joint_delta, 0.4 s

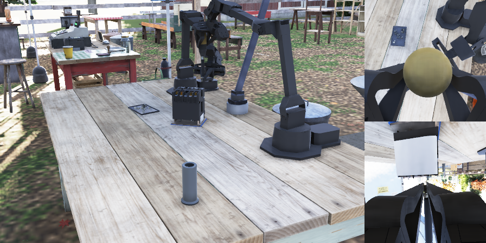R joints 99 4 130 -103 55 -48, 157 -44 162, 70 66 -27, -69 72 -1, 4. L joints 79 14 60 1 76 -1, 161 -41 314, 9 -50 -86, -98 -17 0, 35. Camera 897 1484 525, -36 -88 -31, -92 39 -2

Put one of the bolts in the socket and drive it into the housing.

R499501500501499499496 L500503500500499496490
